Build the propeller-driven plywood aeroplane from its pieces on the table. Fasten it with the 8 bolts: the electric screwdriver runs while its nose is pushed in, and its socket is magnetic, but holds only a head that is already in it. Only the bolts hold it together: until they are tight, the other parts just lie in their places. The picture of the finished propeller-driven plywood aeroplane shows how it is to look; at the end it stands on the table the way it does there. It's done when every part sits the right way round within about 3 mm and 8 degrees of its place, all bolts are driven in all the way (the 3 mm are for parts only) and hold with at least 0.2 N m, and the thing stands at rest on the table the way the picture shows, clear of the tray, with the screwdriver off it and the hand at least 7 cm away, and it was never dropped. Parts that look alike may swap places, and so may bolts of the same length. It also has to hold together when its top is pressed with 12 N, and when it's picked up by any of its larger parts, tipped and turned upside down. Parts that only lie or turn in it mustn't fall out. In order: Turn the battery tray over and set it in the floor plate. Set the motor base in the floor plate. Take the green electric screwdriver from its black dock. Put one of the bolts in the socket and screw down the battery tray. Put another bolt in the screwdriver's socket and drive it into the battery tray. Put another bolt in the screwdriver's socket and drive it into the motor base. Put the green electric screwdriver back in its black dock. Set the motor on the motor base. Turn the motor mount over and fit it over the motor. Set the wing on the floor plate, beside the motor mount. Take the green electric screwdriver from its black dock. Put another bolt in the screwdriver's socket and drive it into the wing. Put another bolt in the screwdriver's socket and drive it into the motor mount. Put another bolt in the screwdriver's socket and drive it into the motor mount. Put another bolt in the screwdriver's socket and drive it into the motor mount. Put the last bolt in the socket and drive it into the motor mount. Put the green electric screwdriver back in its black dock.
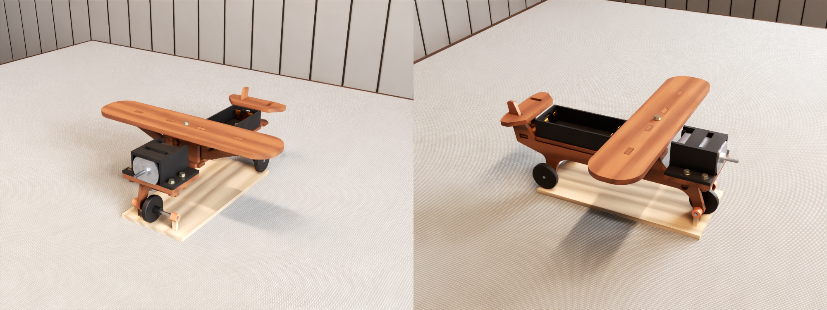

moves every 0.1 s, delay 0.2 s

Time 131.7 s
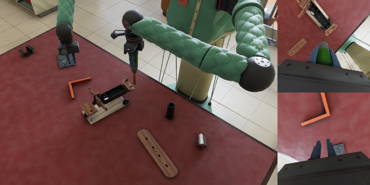C548 R404739530498600499402498482013e410642649 L495687471501600501537498593033e601637401

R487507540500528500500 L463493520500503500500
R485504538500527500500 L463490519500502501500
R484506539501528500500 L461491520500502501500
R485507538501528500503 L461493519500503501500
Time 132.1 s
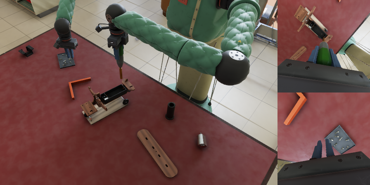C548 R397742547498600500403498525013e415643664 L478685480501600501541498591033e583635407

R485506540500528501500 L461493518500503500500e458497523
R487505538500526501500e512502521 L463493517500503500500
R488506535500524500497 L464492519500503501500
R490508528500520500500 L466491518500503501500
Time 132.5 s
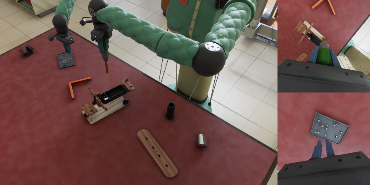C548 R388747567498600502425497566016e423645681 L458683489501600501546498589033e561632418

R493512520500514500500 L470495515
R495511510500508500500 L476494510500501501500
R498508504 L485495506500501501500
R501504501 L493496504500501501500
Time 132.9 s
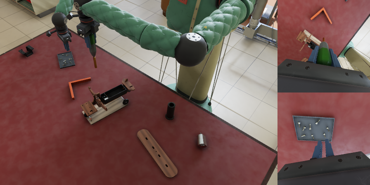C548 R385751576499600502442498581012e426645685 L444681495501600501548498588033e551631425

R502501500
hold
hold
hold
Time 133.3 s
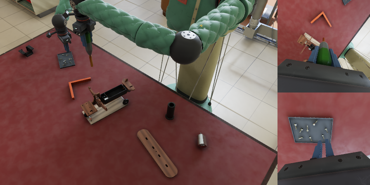C548 R384754576499600502443498582012e426645685 L441680497500600501549499587033e547630428

hold
hold
hold
hold
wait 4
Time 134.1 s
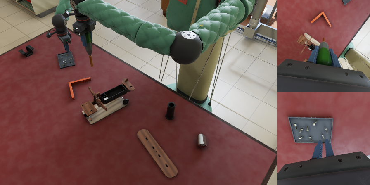C548 R384754576499600502443498582012e426645685 L441680497500600501549499587033e547630428

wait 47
R501500501500499501500
R500503501500498501500
R501507501500497500500
R502511501500496500500
R502512501500496500500
R502511500500497500500
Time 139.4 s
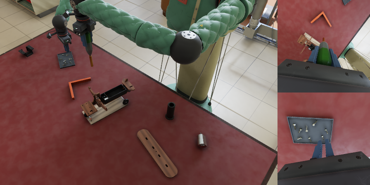C548 R384756576498600502440497580012e425645684 L441680497500600501549499587033e547630428

R502508501
R501505501
R501502500
R502500500
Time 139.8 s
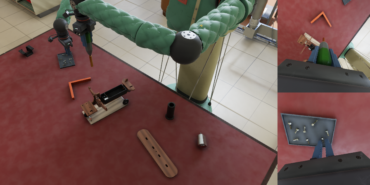C548 R384762577499600502437497578012e424647683 L441680497500600501549499587033e547630428

hold
hold
R501498500500500500488
hold
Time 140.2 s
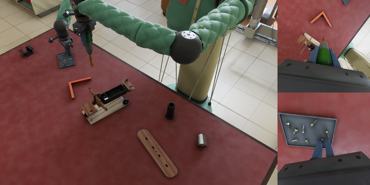C548 R384763577498600502437497578012e424647682 L441680497500600501549499587033e547630428

hold
hold
hold
hold
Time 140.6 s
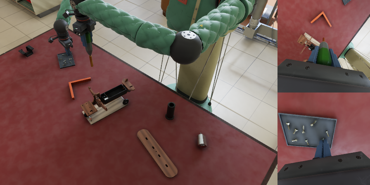C548 R384763577499600502437498578002e424647682 L441680497500600501549499587033e547630428

hold
hold
hold
hold
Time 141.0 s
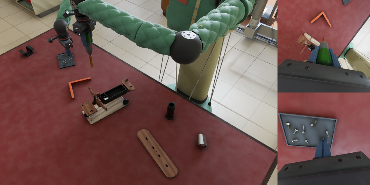C548 R384763577499600502437498578002e424647682 L441680497500600501549499587033e547630428

hold
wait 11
R501497500
R501494500 L502499501
R503490499500499500500 L502501501
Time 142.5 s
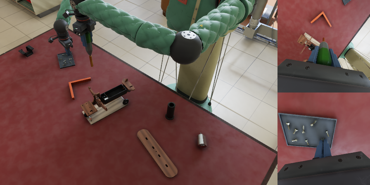C548 R384763577499600502437498578003e424647682 L441680497500600501549499587033e547630428

R505486495498496498500 L501503501
R509484487496491495500 L501504501
R516485477493484491500 L501504501
R523485468490478488500 L501502500
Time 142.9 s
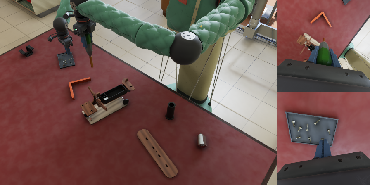C548 R385759575501600500434501575003e425646683 L441682497500600501549499587033e547631428

R527485464487475487500
R529484462485474486500
R530483462482474486500e487503477 L502497501
R530484462480475488500
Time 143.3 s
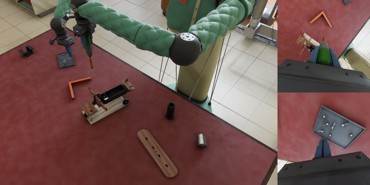C548 R395753560521597488415524546003e422647679 L441684497500600501549499587033e546632428

R530482460478475489500
R529482460477477490500
R529483458475478490500
R527484459475479491500
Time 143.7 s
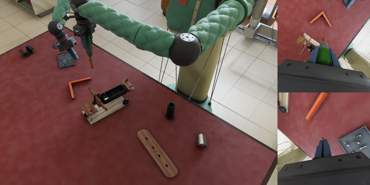C548 R409746543545585472412547501003e418648672 L441684497500600501549499587033e546633428

R526484460473480492500
R526484462471482493500
R527484463470484494500
R528483463469486494500e494523471
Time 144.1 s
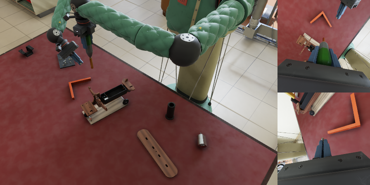C548 R420739525566564461425549455003e414654662 L441684497500600501549499587033e546633428

R527481464469488494500
R525481466469490495500
R524484468470492496500
R520486473474494497500
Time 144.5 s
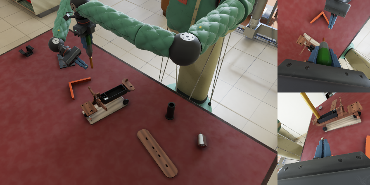C548 R432731509580537452442526423003e412662652 L441684497500600501549499587033e546632428

R514490483483497498500
R509494491491499498500
R505496497496499499500e499506489
hold
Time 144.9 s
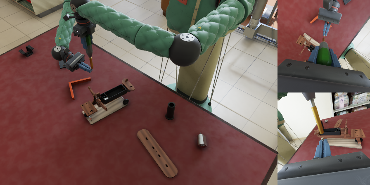C548 R439726499585517449449501414003e412673644 L441684497500600501549499587033e546632428

hold
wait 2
R501498500
hold
hold
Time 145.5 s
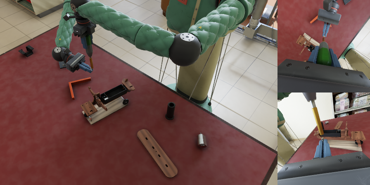C548 R440726498585515450449499414003e412673643 L441684497500600501549499587033e546632428

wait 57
R502498499
R504498498499500500500
R505497498
R506496497499500501500
R506495497
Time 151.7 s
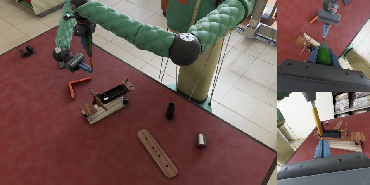C548 R440726498585515450449499414003e412674643 L441684497500600501549499587033e546632428

R504495499
R502496500
hold
hold
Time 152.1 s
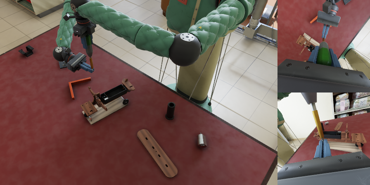C548 R442725497585515450449498414003e412674642 L441684497500600501549499587033e546632428

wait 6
R502498500
R502497500
hold
R502497500
hold
R502498501
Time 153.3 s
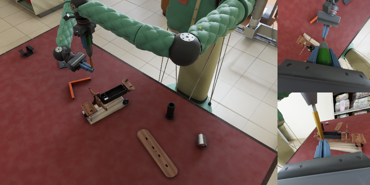C548 R442724497585515450449498414003e412673642 L441684497500600501549499587033e546632428

R501498501
R500498500 L502498500500500500500
R501498499
R502498498
R503497499
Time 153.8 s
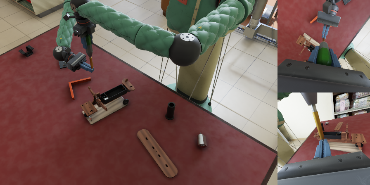C548 R442724497585515450449498414003e412673643 L441684497500600501549499587033e546632428

R503497501
R501497502
R500497502 L501498501501496500500
L501498500500479500500
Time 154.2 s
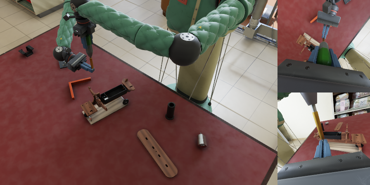C548 R442724496585515450449498414003e412673643 L441684497501600501549499587033e546632428

R501497499 L502498500500460500500
L502498500500452500500
R502497500 L502498500500451500500
L502498501500450500500
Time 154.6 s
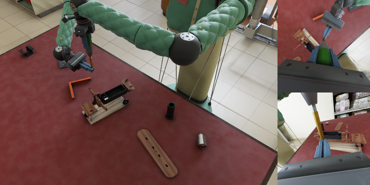C548 R442724497585515450449498414003e412673643 L441684497500600502519498598033e546632428

L502497500500455500500
R501498500 L502497500501477500500
L502497500501502500500
L502497501500511500500
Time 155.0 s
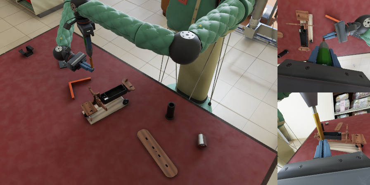C548 R442723497585515450449498414003e412673643 L441684498498600501449499586033e546630428

L502497501500510499500
L502497501501506499500
hold
hold
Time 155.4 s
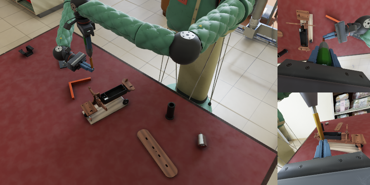C548 R442723497585515450449498414003e412673643 L441684498498600501455499589033e546630428

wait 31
R501499500500500500515
R501499500500500500509
hold
hold
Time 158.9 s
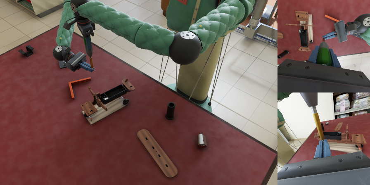C548 R442723497585515450450498414003e412673643 L441684498498600501457498590033e546631428

R502498500
hold
R500498501
R497497503
R493497507500500501500 L504498499499503501500
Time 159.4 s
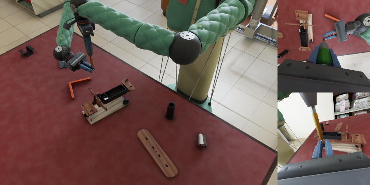C548 R442723497585515450450498414012e412673643 L441684498499600502457498590033e546631428

R487498511500500502500 L509499496499506501500
R482500515500500506500e499493502 L518501492500511500500
R478503519500499512500 L527503486501518500500
R477507524500497518500 L533504482500523500500
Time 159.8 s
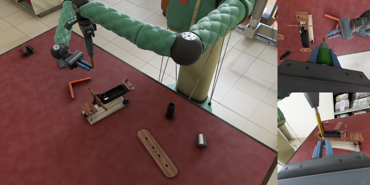C548 R437723500585517450450497414012e412672645 L444684497499600501463499593033e547631427

R476511530500495523500 L535505479500526500500
R474512532501494526500 L535506479500527499500
R471515533501494527500 L535507479500527499500
R469515532501492527503e501486509 L534508480500526500500
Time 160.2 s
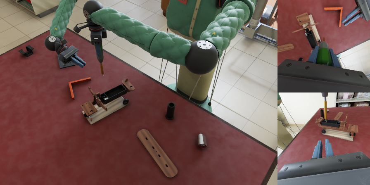C548 R426728512579541454457483411012e413665652 L457688488499600502498498600033e559633419

R469514531503491526500 L534509480500525500500
R469512531503490526500 L531509481500522500500
R470513533504489526500 L524511485500517500500
R471512534505489524495 L515512491500510500500
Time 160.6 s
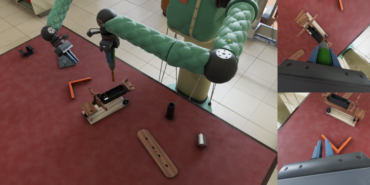C548 R411735526561570464478471407015e414658660 L472693479500600501537499593033e574636410

R469513534506489524500 L508514496500505499500
R469513532506488523500 L503511498
R469513532507487523500 L502507500
R471512531508487522500e500496501 L502503500
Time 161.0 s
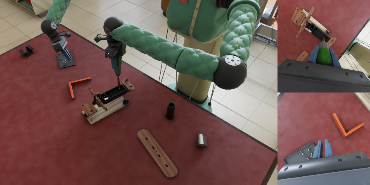C548 R397742541536591478505474403009e417654666 L477699476501600502549498587033e582640407

R473511529509488520500
R477512525508490517500
R484514518505493511500
R491513511503496506500 L501497501
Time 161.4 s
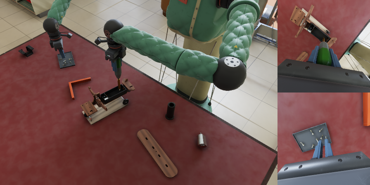C548 R383749554509599493528491405009e418651670 L477701475501600501549498587033e582642407

R498509505502498503500
R501505502
R502501500
hold
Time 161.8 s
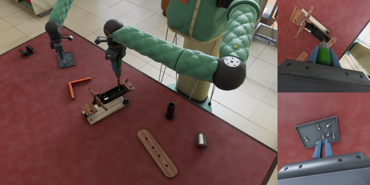C548 R379754558501600498534497406009e418652671 L477701476501600501549498587033e582642407

hold
R502498500
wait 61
R502500500 L502499500
R502502500 L502500500500500501500
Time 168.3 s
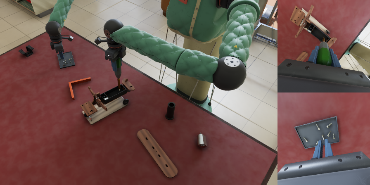C548 R380755558501600498534497406009e418652671 L477701476501600502549498587033e582642407

R501506501 L502501501
R501510501 L502501501
R500511501 L502501500
R499509501
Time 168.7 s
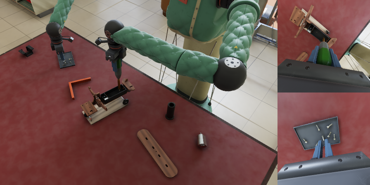C548 R380757559501600498534497406009e418653670 L477702476500600502549498587033e583642407

R499506501500501500500 L502499500
R501504501 L502499500
R502502501 L502499500
R502501501
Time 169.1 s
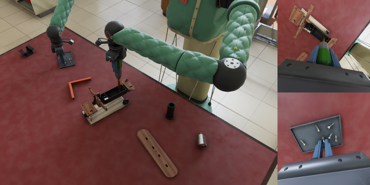C548 R379762559501600498534497406009e418654669 L477703476500600502549498587033e583643407

L501499501
hold
R501498500500500501491
hold
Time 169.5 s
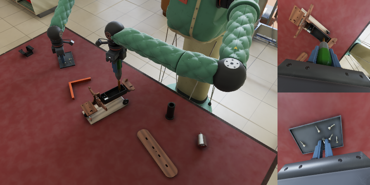C548 R379763559501600498534497406009e418654669 L477704476500600501549499587033e583643407

hold
hold
hold
hold
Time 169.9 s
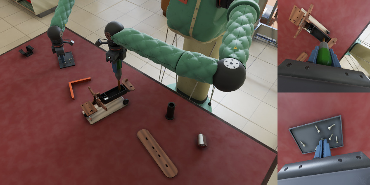C548 R379763559501600498534498406003e418654669 L477704476501600501549499587033e582643407

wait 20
R501494500 L502499501
R502490499 L502500501
R505485497499501499500 L502501500
R508482492499502498500 L502502500
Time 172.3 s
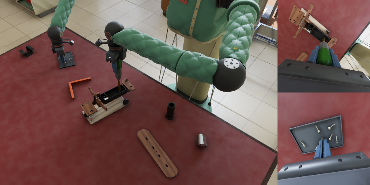C548 R379762559501600498534498406003e418654669 L477704476500600501549499587033e582643407

R513481484498503496500 L502502501
R518482475498505495500e491501481 L502502501
R521484469498506493500 L502502500e496504502
R523485466497507492500e490506476 L502502500
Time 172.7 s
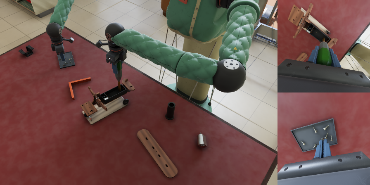C548 R384755554505600495530494405003e417653667 L477706476500600501549499587033e583645407

R525487465497508492500 L502502500e496504502
R527488464497508492500e491511475 L502503501
R527485463497507492500 Le495502502
R528489465498507492500 L502503501
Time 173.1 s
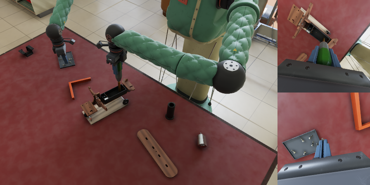C548 R393750540514599491519488403003e414653661 L477707476500600501549499587033e583645407

R526484464498507492500 L501501501
R527485465498508491500
R528484464498508491500
R529484462498507491500 L502501500
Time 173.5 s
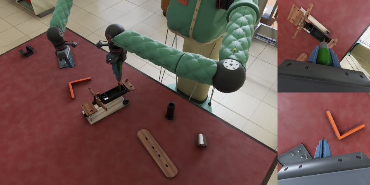C548 R404744524525596486507484402003e411656652 L477707476500600501549499587033e582645407

R528485462499507491500e494506467 L502502500
R527484462499507491500
R527484462499507491500
R528485462499507491500 L501503501
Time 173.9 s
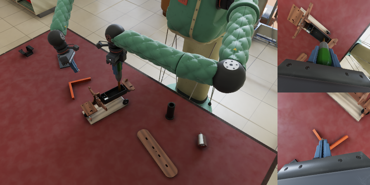C548 R416738507536591480493482402003e409659641 L477707475500600501549499587033e583644407

R527484463499506491500e496507467
R527486465499506491500
R526487466500507491500
R527489466500507490500
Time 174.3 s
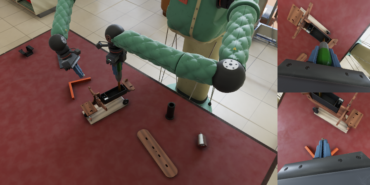C548 R428732491546585475480483404003e407661628 L477708476501600501549499587033e582644407

R526492465500506490500 L501502501
R525493463500506491500e501512464
R525493463500506491500
R527493463500506490500 L502502500
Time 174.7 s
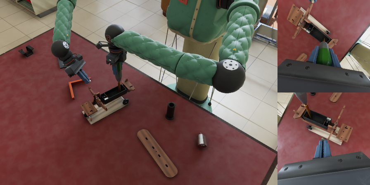C548 R439728475556578471468487406003e407665616 L477708476500600501549499587033e582645407

R526495465501505490500
R523498467501505491500e506513465
R517502474500504493500 L502502501
R512504483500503495500
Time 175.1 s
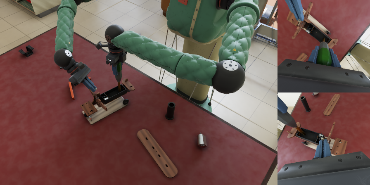C548 R450725459564569467459494409003e408670602 L477708475500600501549499587033e582645407

R508506492
R503505498
R502505500 L502502501
R502503500
